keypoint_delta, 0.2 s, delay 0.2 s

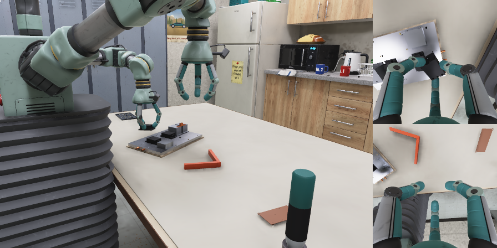R 31 136 798, 0 100 0, -9 0 -100, 49, tips 0 -33 147, 29 16 146, -28 16 146. L -161 314 1091, 6 99 -10, -34 -8 -94, 38, tips 0 19 146, 27 -14 146, -28 -15 146. Base. Camera 421, 0 27 96, 100 -1 0

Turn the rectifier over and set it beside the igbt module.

R500500500500500505499500496i500500500m500500500 L500534488482507547494497508t500493497i488506496m511505496 B500500500
